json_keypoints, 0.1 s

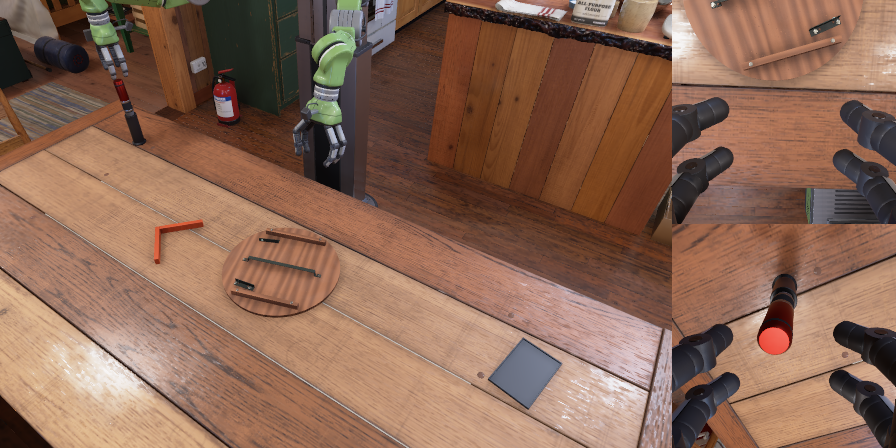R 527 -410 1037, 0 -2 -100, 37 93 -2, 63, tips 18 -40 146, 18 40 146, -18 39 147, -18 -40 146. L 528 379 1001, 29 -1 -96, 0 -100 1, 70, tips 19 43 145, 18 -43 145, -18 -43 145, -18 43 146. Base. Camera 1363 994 1710, -61 -41 -68, -55 83 0
{"right": {"points": [527.8, -408.4, 1156.5, 511.8, -449.1, 1037.3, 542.8, -371.7, 1035.9], "thumb": [18.5, -39.8, 146.4], "index": [18.4, 39.6, 146.3], "middle": [-18.4, 39.5, 146.5], "ring": [-18.4, -39.7, 146.5]}, "left": {"points": [493.1, 379.7, 1116.1, 528.1, 334.0, 1001.6, 528.1, 423.8, 1001.0], "thumb": [18.8, 42.9, 145.3], "index": [18.4, -42.9, 145.5], "middle": [-18.4, -42.9, 145.2], "ring": [-18.4, 43.0, 145.5]}, "base": [0.0, 0.0, 0.000]}

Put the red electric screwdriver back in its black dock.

{"done": true}
